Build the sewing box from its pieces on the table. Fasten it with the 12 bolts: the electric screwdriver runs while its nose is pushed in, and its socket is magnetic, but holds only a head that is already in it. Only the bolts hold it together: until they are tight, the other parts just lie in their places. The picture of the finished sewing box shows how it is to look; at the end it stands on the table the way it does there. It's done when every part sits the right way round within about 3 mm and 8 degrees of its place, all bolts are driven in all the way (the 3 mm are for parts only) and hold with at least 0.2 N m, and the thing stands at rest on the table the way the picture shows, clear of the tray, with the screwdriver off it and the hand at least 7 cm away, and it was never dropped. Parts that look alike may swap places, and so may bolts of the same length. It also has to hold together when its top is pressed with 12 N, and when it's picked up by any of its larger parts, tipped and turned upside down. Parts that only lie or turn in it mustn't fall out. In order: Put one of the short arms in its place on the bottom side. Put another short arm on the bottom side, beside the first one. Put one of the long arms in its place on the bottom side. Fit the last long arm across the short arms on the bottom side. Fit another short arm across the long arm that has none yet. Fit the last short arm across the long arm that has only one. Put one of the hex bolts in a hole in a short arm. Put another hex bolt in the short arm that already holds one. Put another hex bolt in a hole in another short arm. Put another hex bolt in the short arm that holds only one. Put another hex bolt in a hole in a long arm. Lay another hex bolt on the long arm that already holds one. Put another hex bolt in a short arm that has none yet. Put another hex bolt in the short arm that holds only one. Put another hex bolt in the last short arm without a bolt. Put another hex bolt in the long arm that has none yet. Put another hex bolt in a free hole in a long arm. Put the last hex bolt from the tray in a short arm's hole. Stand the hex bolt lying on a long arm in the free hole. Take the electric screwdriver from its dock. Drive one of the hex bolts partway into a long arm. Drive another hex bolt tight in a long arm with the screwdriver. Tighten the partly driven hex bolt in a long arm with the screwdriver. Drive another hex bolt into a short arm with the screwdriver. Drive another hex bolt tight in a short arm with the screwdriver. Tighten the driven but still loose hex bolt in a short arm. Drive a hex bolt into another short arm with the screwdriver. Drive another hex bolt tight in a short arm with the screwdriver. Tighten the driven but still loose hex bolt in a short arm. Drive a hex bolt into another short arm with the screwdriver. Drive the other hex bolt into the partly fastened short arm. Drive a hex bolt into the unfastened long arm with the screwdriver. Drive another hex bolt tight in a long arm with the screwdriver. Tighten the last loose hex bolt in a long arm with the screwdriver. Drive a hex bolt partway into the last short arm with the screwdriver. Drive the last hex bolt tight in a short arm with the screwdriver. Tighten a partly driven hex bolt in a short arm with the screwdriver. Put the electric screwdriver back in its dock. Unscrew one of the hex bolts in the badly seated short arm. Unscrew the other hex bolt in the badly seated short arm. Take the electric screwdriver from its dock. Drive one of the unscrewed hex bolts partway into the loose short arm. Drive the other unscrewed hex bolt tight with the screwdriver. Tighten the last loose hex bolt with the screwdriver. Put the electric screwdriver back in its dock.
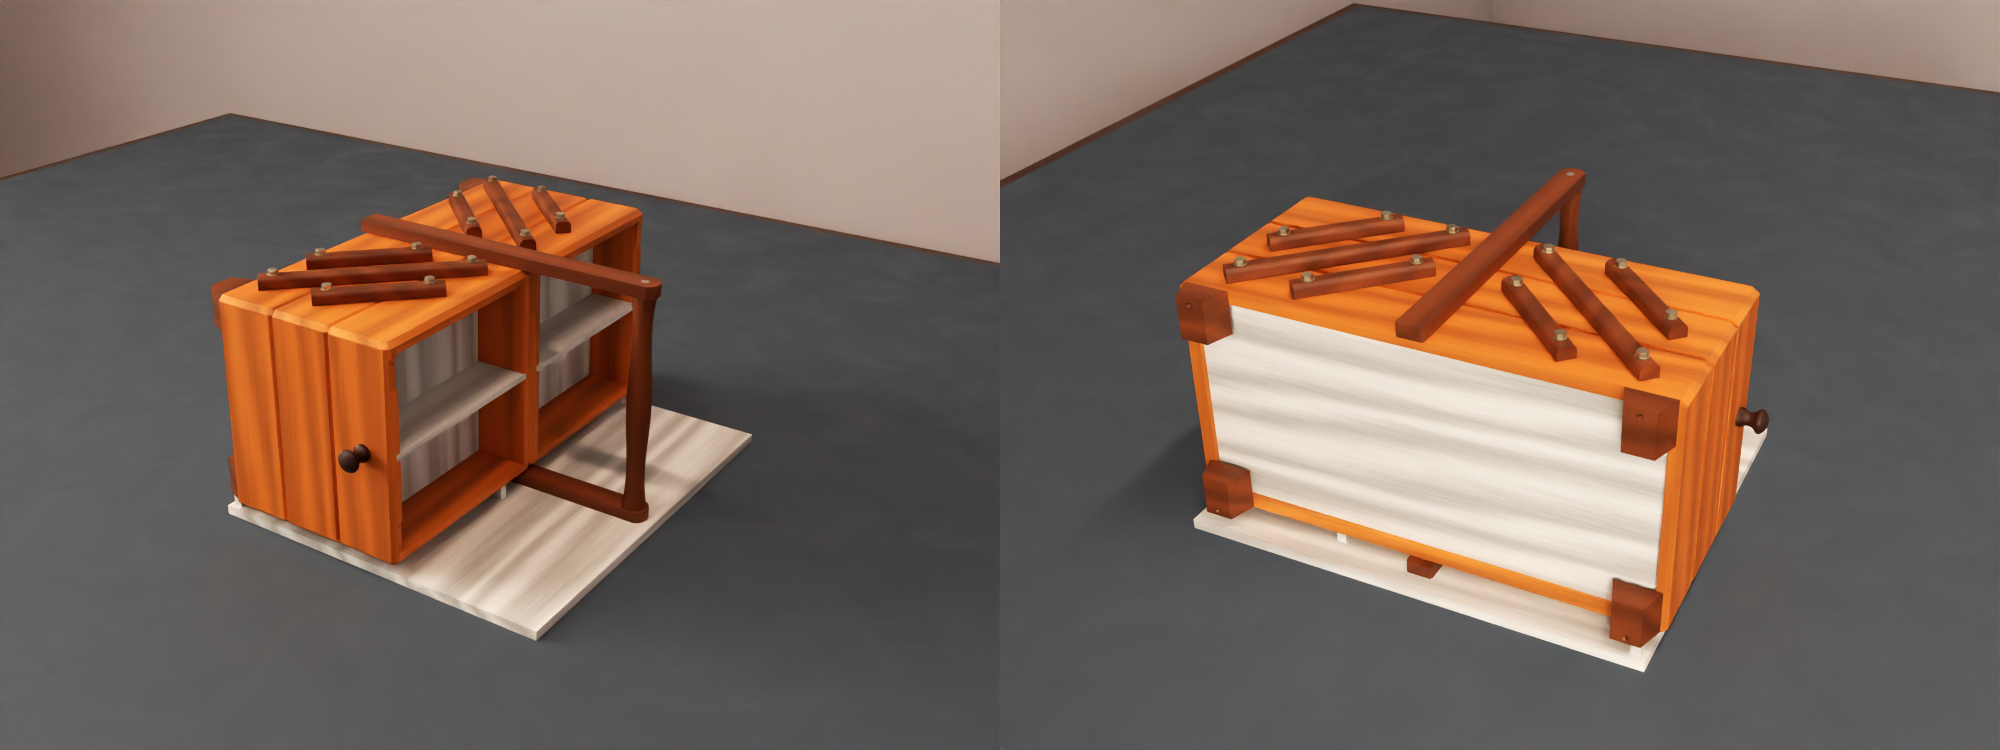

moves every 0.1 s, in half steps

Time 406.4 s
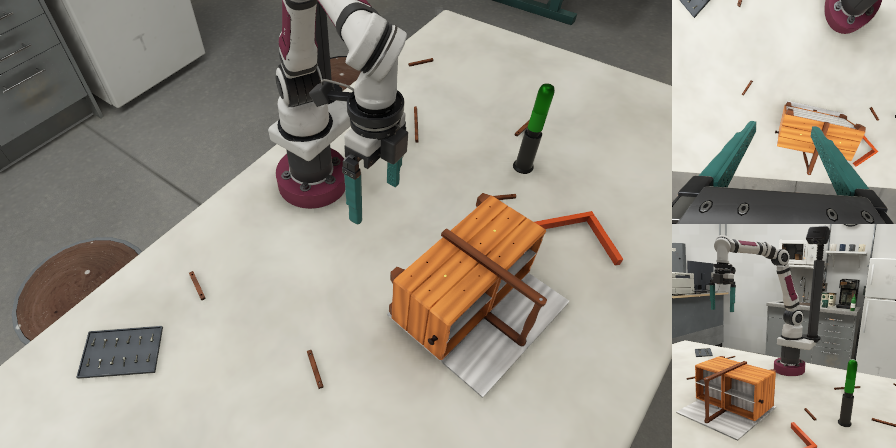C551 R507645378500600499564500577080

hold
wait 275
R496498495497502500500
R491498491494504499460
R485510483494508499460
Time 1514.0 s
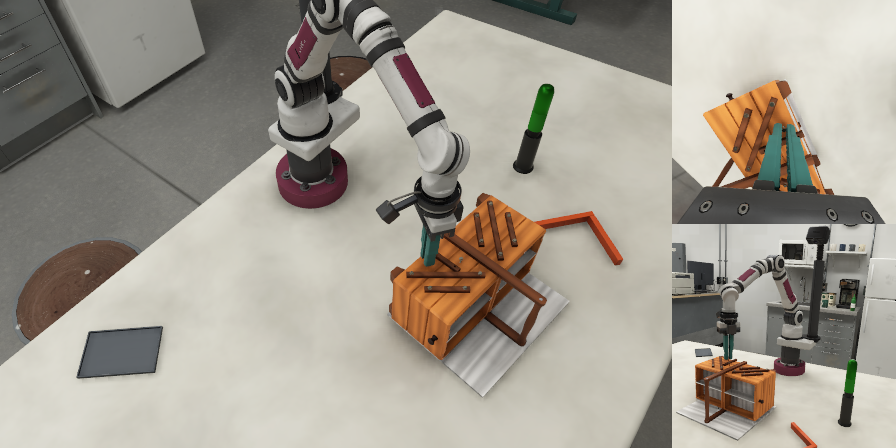C551 R530689382500600500477500597006

R503500500500418497500
R503500500500416497500
R503500500499416498500
R503500500499418498500
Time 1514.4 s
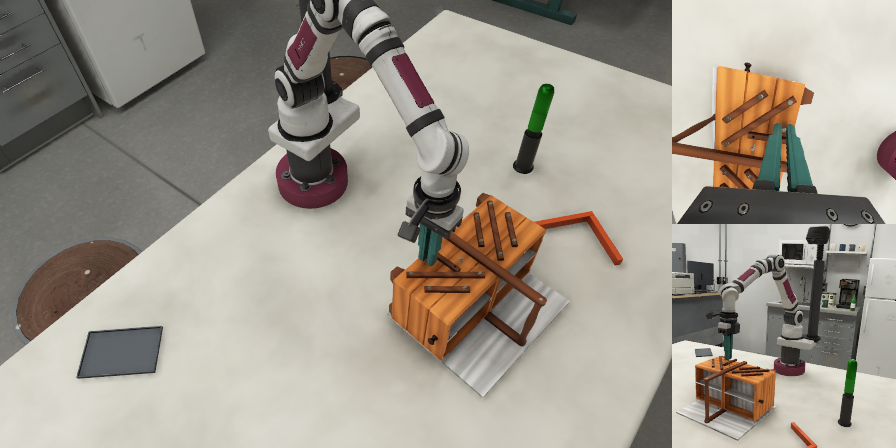C551 R530689381500600500420500560006

R501500502500416500500
R501500502500416500500
R501500502502432499500
R501502502502464499500
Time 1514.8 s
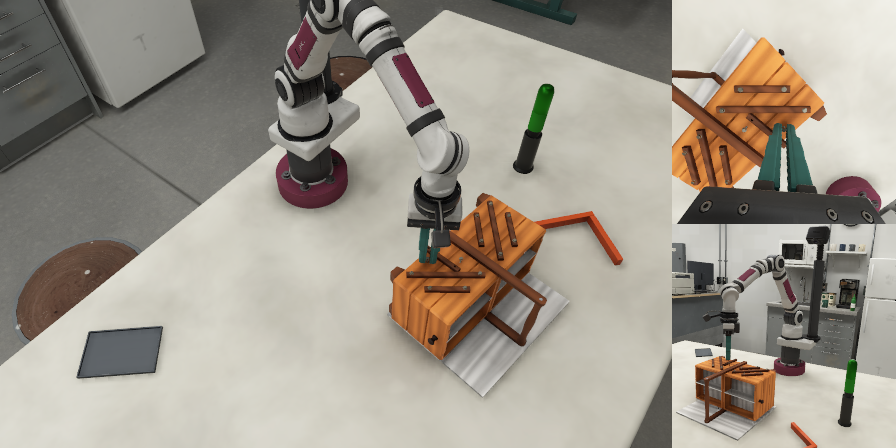C551 R530689381500600501401500511006

hold
hold
hold
R501502502500502500514
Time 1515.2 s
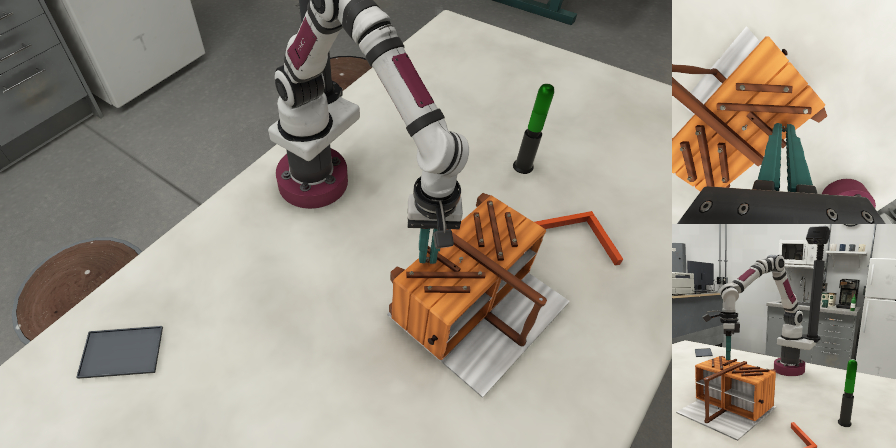C551 R530689381500600500400500509006

R501502502500502500506
hold
hold
R500500500
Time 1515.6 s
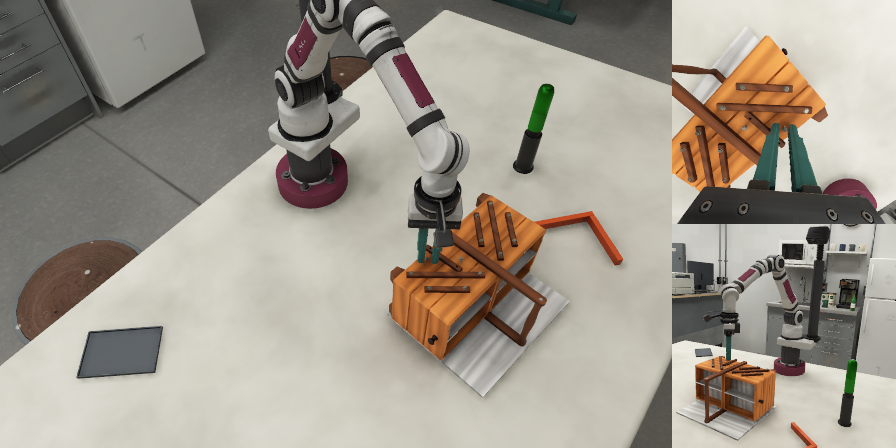C551 R530689381500600500400500510012

hold
hold
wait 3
R500500500500516500500
R500500500500548500500
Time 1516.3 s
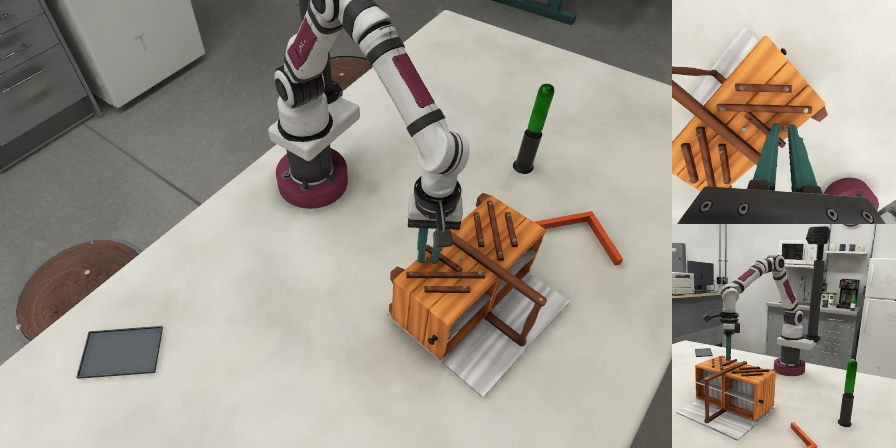C551 R530689381500600500401500514012

R500500500502572499500
R497500500502582499500
R497500500500584500500
R500500500500582500500
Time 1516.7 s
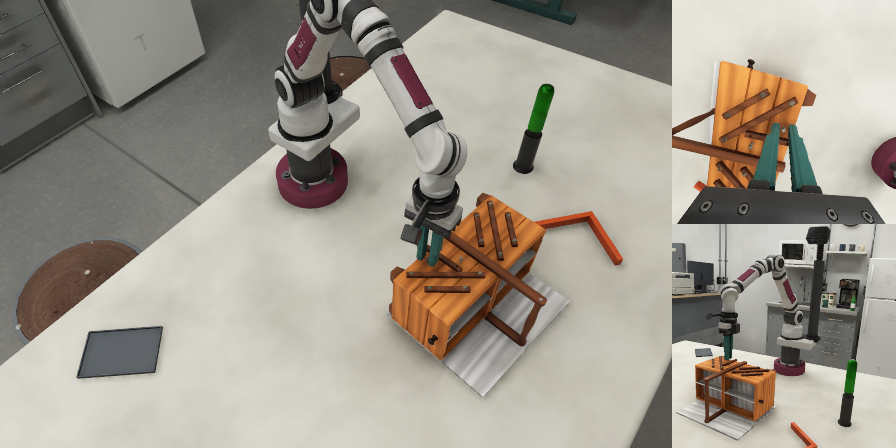C551 R529689381501600501425500566012

R500500500500582500500
R500500500500582500500
R500500500501582502500
R500500500501584502500
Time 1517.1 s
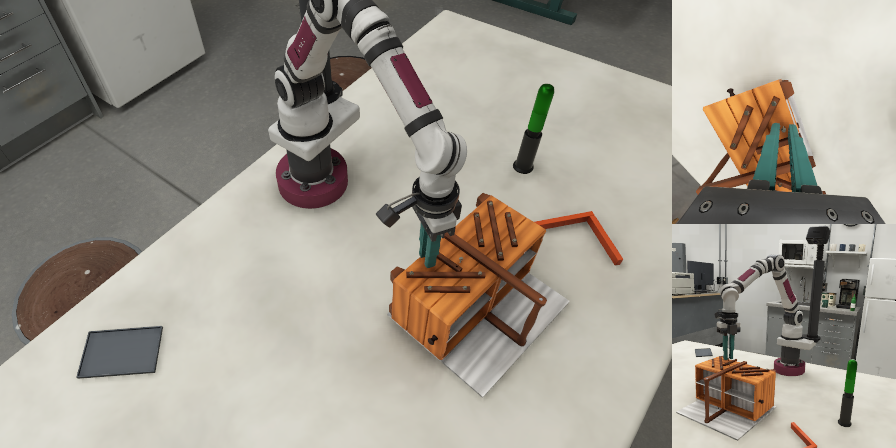C551 R530689382501600500476500597012

R500500500500584500500
R503500500500582500500
R503500500500582500500
R500500500500582500500
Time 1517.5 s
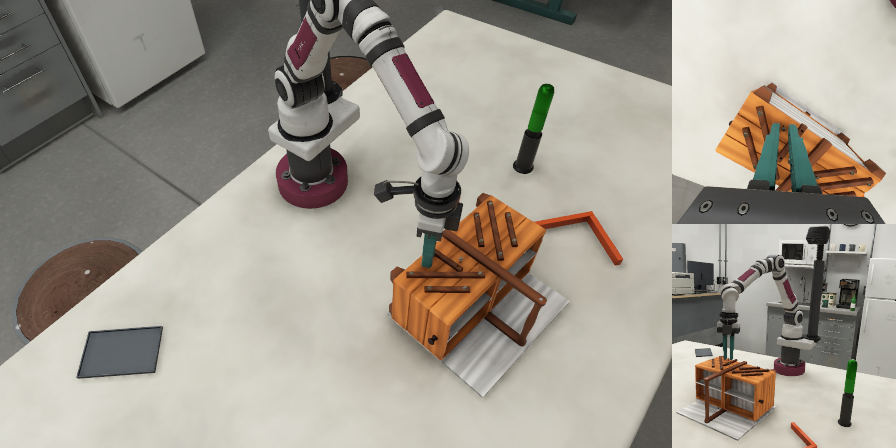C551 R530689382501600499537500593012

R500500500502584499500
R500500500502584499500
R500500500500582500500
R500500500500582500500
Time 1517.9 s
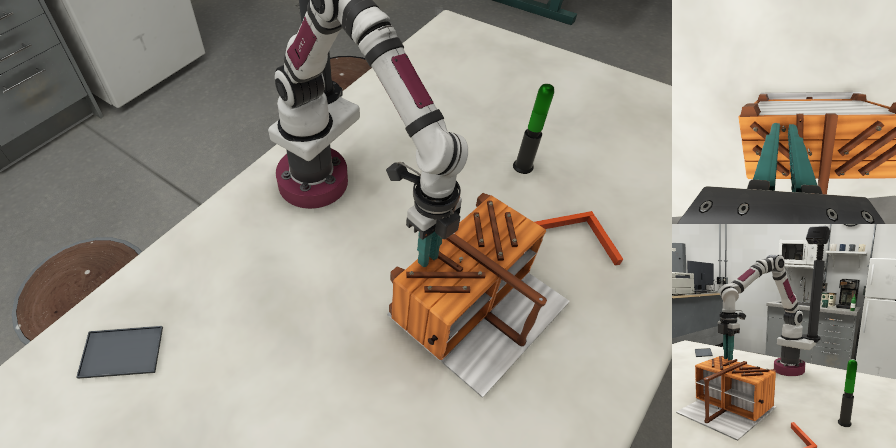C551 R530689382501600499584500554012

R500498500500584500500
R498498501500584500500
R498500501500582500500
R500500500500582500500
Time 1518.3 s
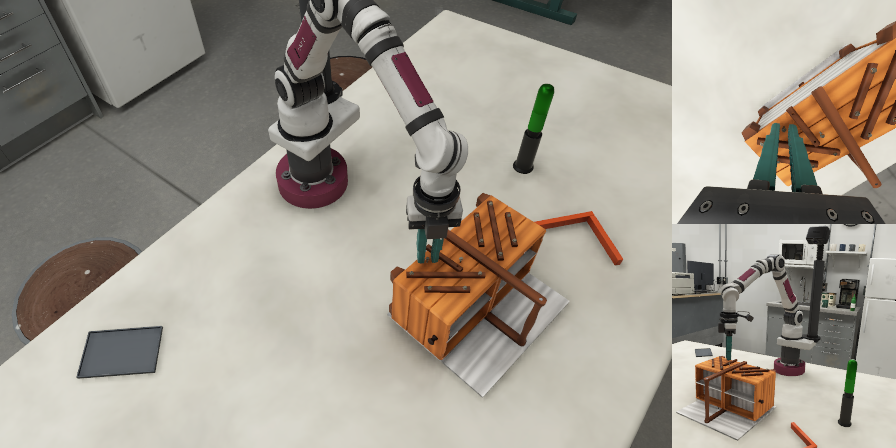C551 R531689382500600498600500502012

R500500500502584499500
R500500500502582499500
R500500500500582500500
R502500499500582500500
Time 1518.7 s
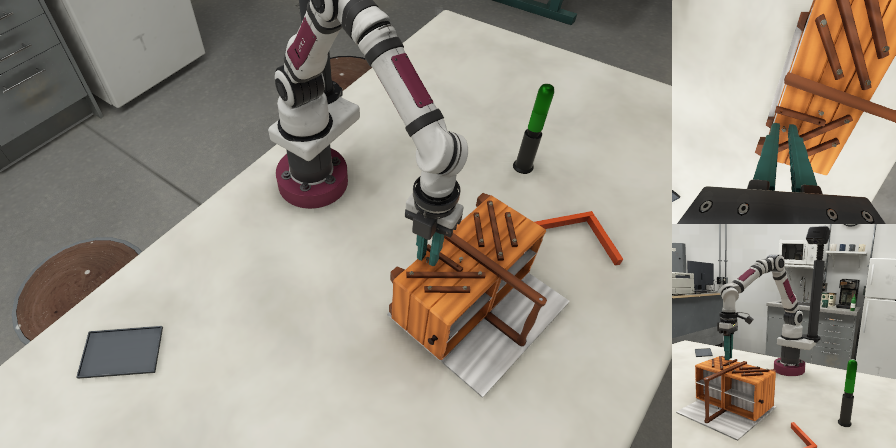C551 R531689382499600499578500438012

R502500499500582500500
R500500500500584500500
R500500500500584500500
R500500500500582500500
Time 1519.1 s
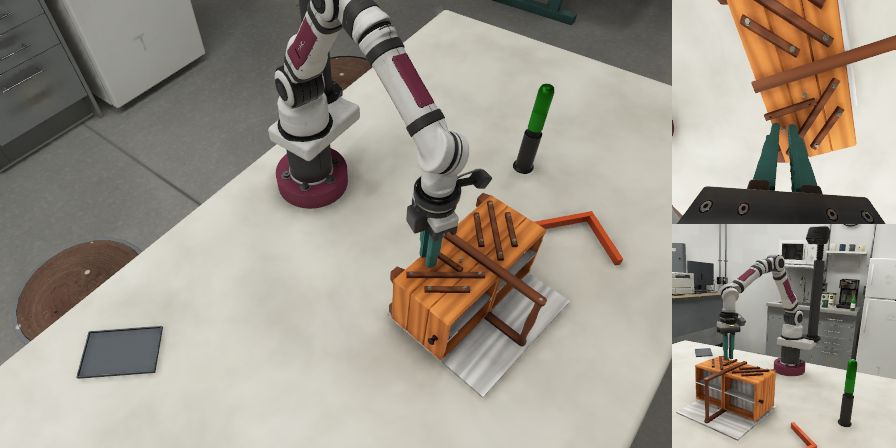C551 R531689382499600499535499406012

R500500500500582500500
R500500500500582500500
R500500500500584500500
R500500500500584500500
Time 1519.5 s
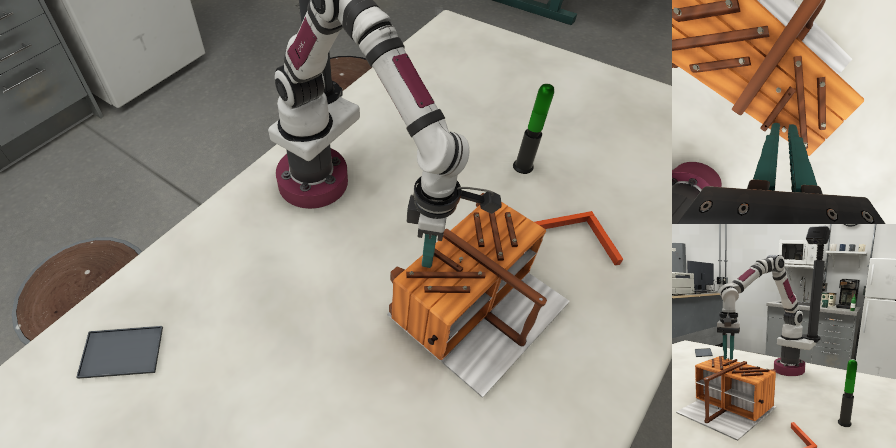C551 R531689381499600500467500406012

R500500500500582500500
R500500500500582500500
R500500500500568500500
R500500500500536500500
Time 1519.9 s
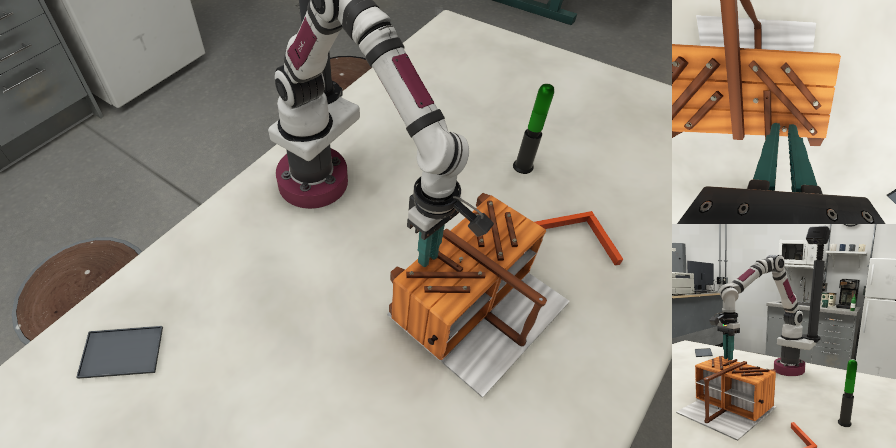C551 R530689381499600501421500439012

hold
hold
hold
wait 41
R499500498
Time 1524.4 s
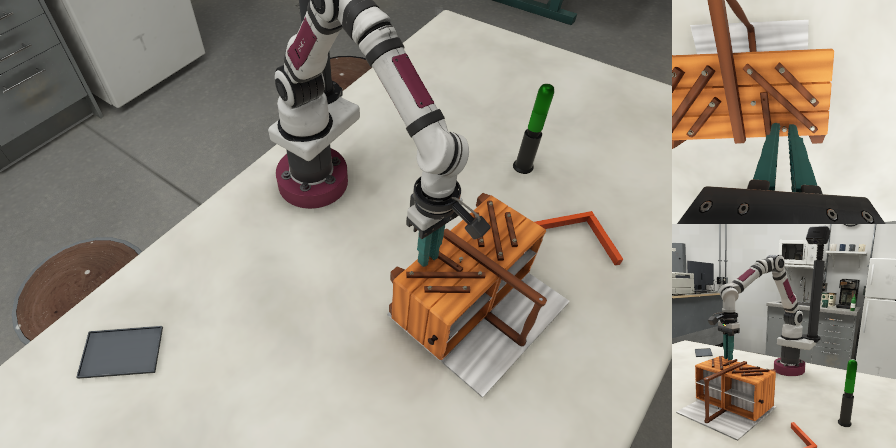C551 R530689381499600501418500443012

R497500500
hold
hold
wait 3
R500500500500500500494
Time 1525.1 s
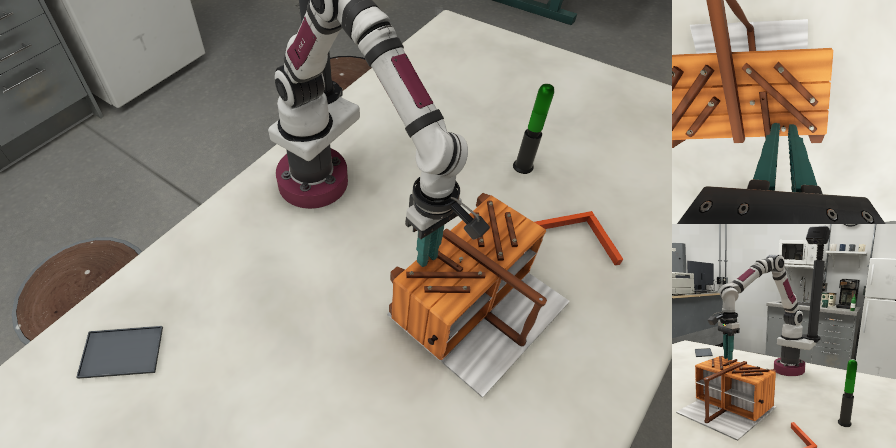C551 R530689381499600501418500443012

hold
hold
R500500500498500501497
hold
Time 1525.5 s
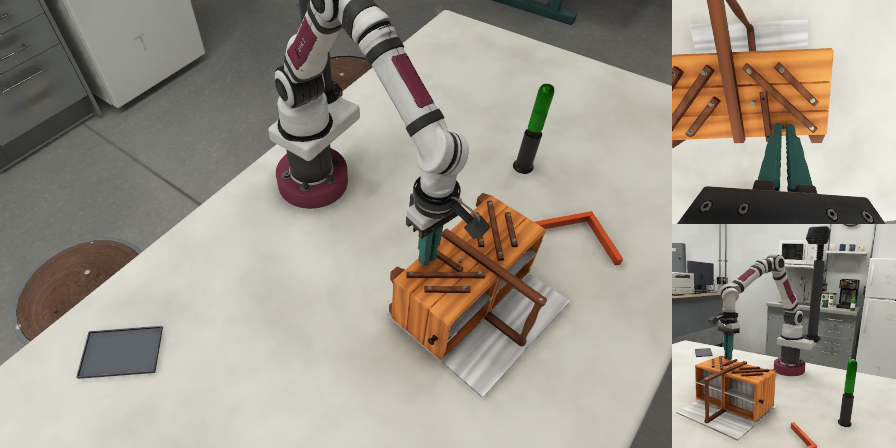C551 R530689381499600500418499443006

R500500500500500500500
R500500500500500500504
hold
hold
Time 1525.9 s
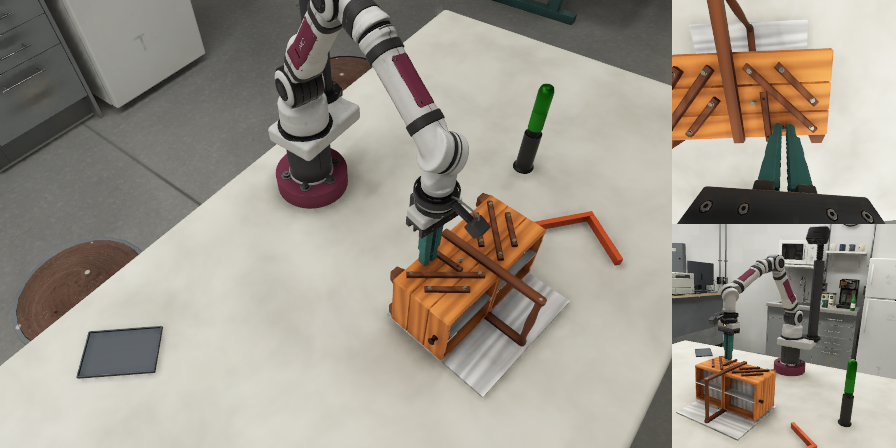C551 R530689381499600500418499443006

hold
hold
hold
hold
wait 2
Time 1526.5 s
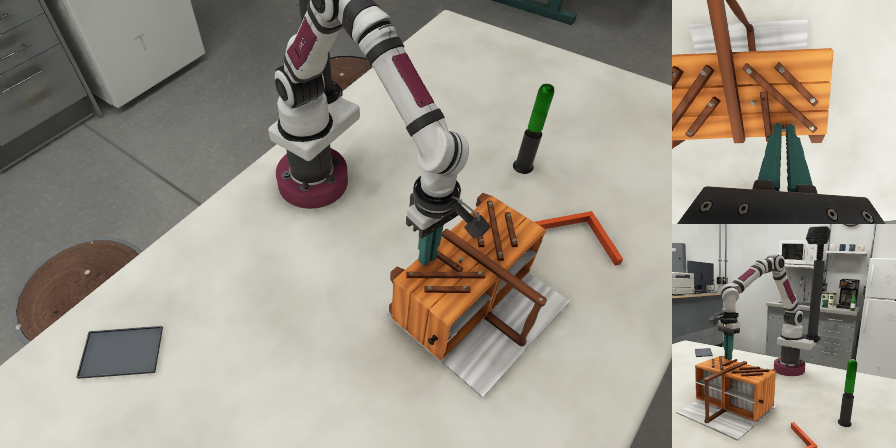C551 R530689381499600500418499443006

hold
hold
R500500500500494500500
R500500500500466500500
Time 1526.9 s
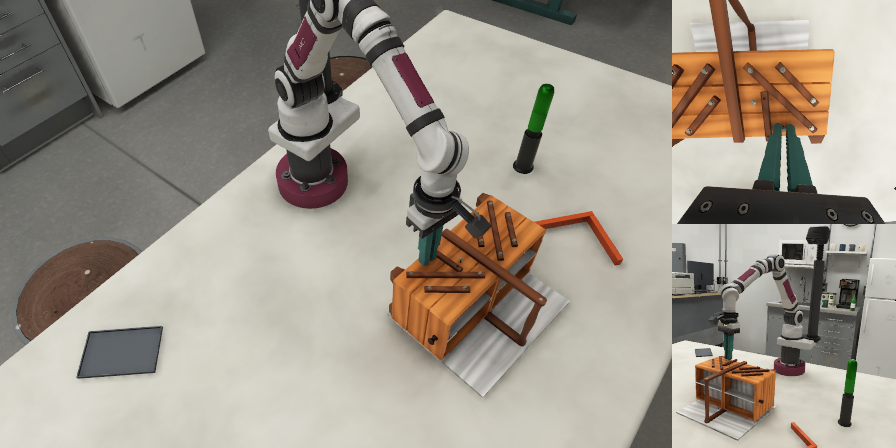C551 R530689381499600500421499439006

R500500500500436500500
R500500500500420500500
R499500498500418500500
R500500500500416500500
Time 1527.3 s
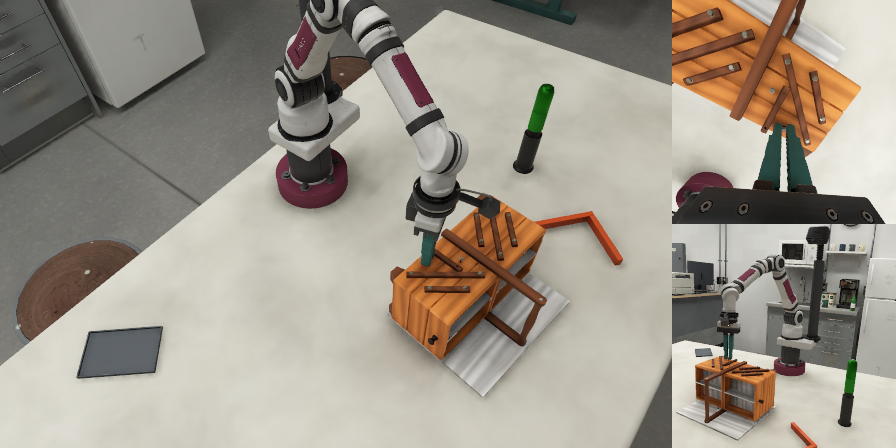C551 R531689381499600499468499405006

R500498500500416500500
R500498500500416500500
R500498500500418500500
R500498500500418500500
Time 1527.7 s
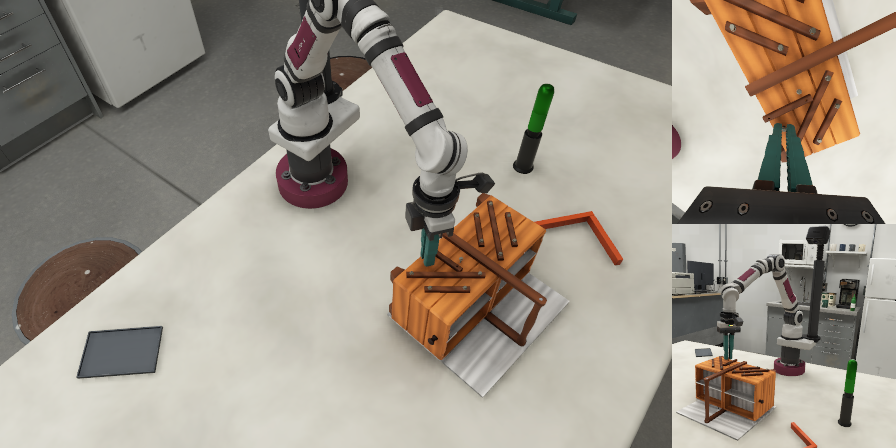C551 R531689381499600498529499404006

R500498500500418500500
R500498500501416502500
R500498500501416502500
R500498500500418500500
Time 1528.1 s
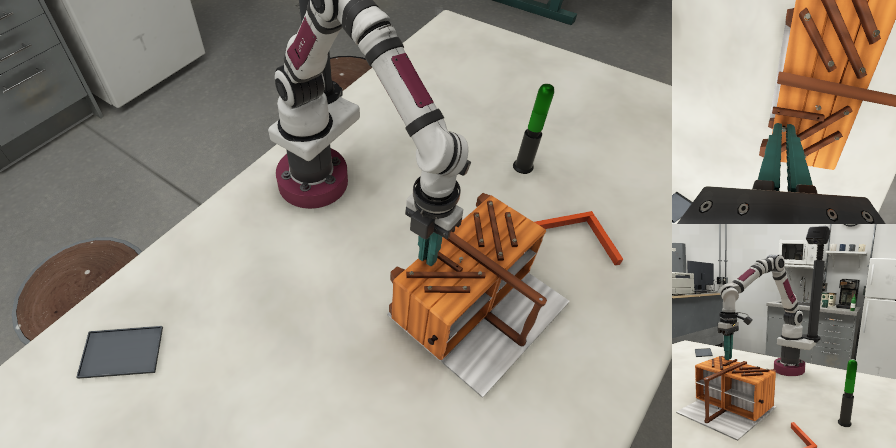C551 R531689382499600499574500433006

R500498500500418500500
R500498500500416500500
R500498500500416500500
R500498500500416500500
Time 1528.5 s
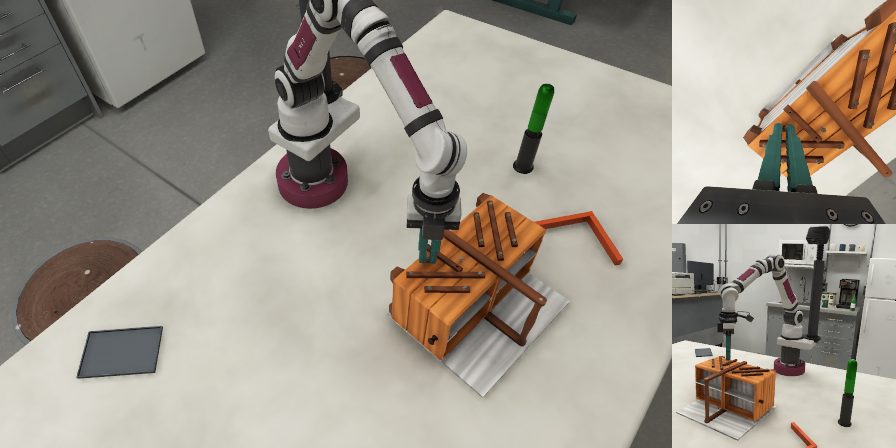C551 R531689382501600499600499497006

R500498500498418501500
R498498501498418501500
R498498501500418500500
R499498498500416500500
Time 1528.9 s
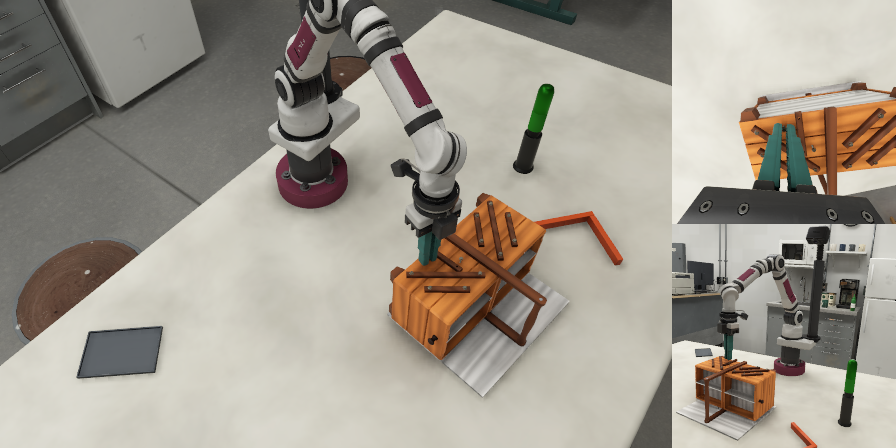C551 R530689382501600499588499548006

R499498498500416500500
R499498498498418501500
R500500500498418501500
R500500500498416501500
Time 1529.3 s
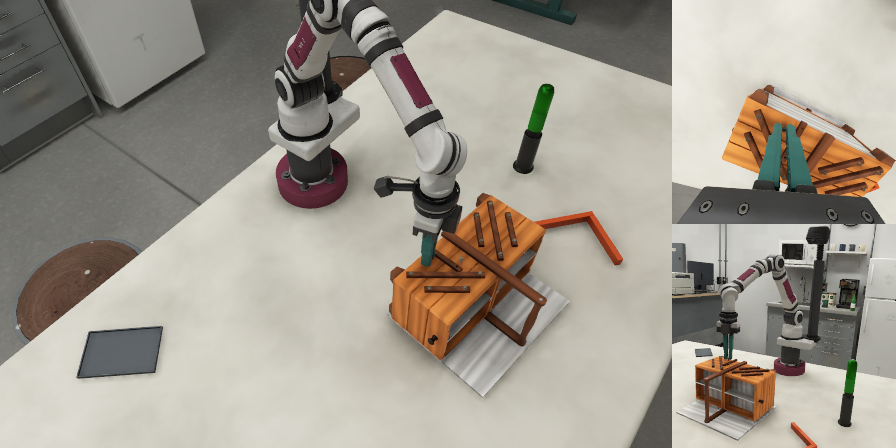C551 R530689382502600500536500593006

R500500500498416501500
R500500500500418500500
R500500500500418500500
R500500500500416500500
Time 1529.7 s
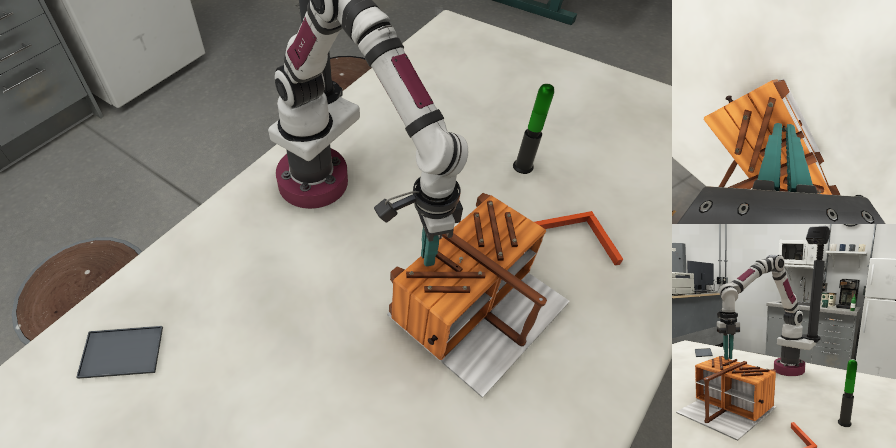C551 R530689382501600500475500597006

R500500500500416500500
R498500501500418500500
R498500501497418500500
R498502501497416500500
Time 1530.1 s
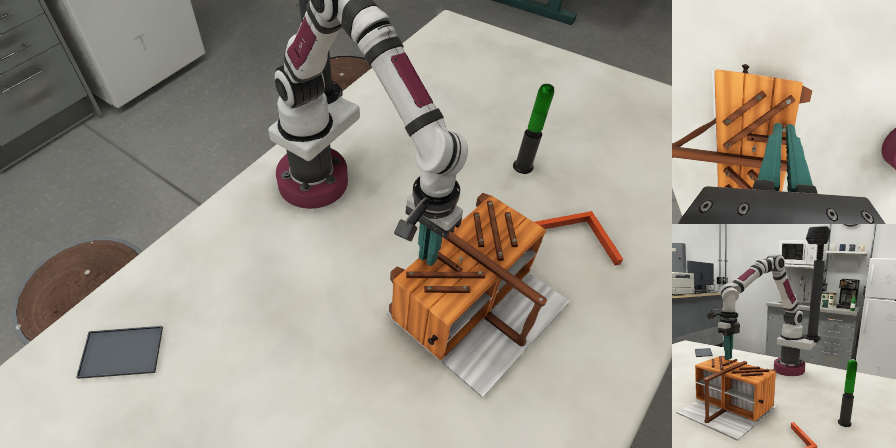C551 R530689381501600500423501564006

R500502500500416500500
R500502500501418502500
R499500498500424500500
R499500498500452500500
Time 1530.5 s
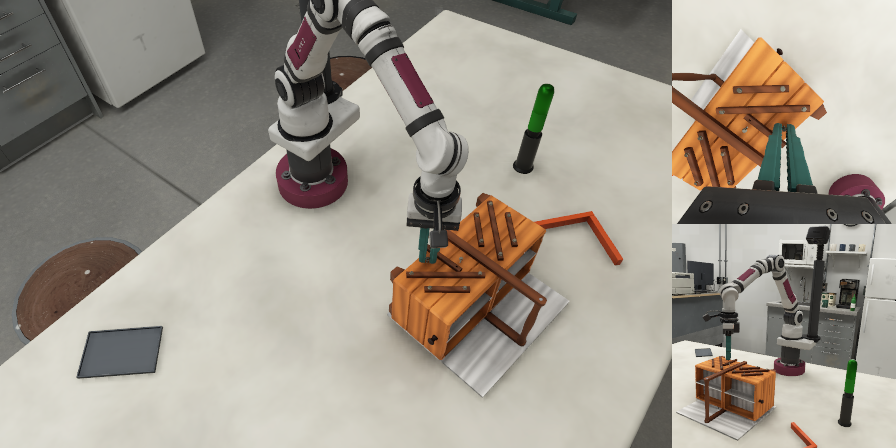C551 R530689381500600501401500512006

R499500498500482500500
hold
hold
R499500498498502501514
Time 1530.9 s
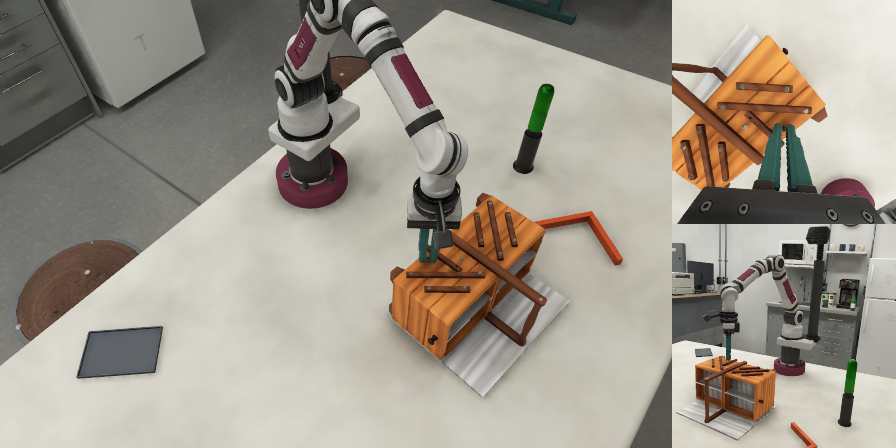C551 R530689381500600501400500508006

R499500498498502501506
hold
hold
hold
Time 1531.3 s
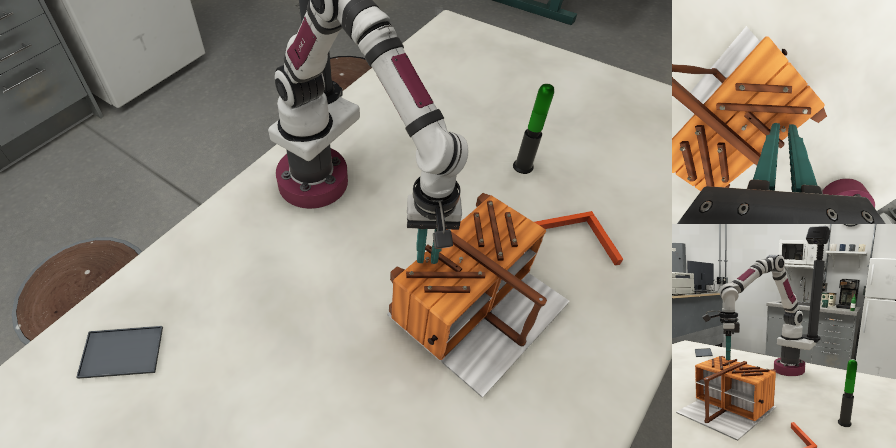C551 R530689381500600501400500509012

hold
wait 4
R500500500500508500500
R501500502500538500500
R501500502500568500500
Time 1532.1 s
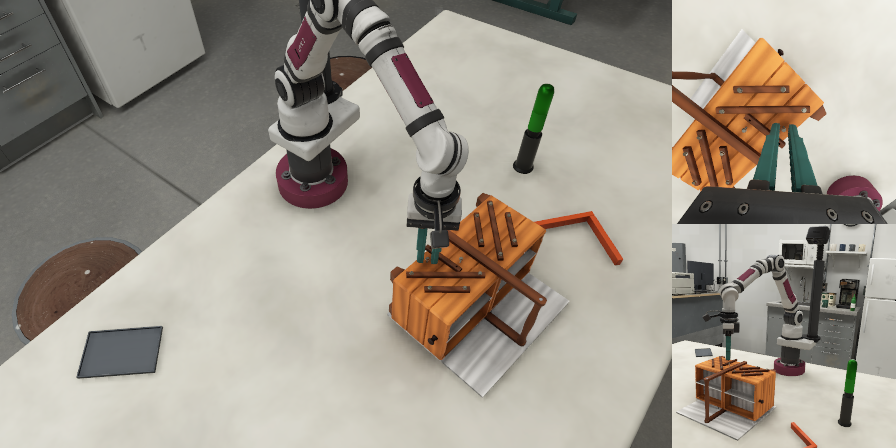C551 R530689381500600501402500521012

R500500500500580500500
R499500498500582500500
R500500500500584500500
R500500500500584500500
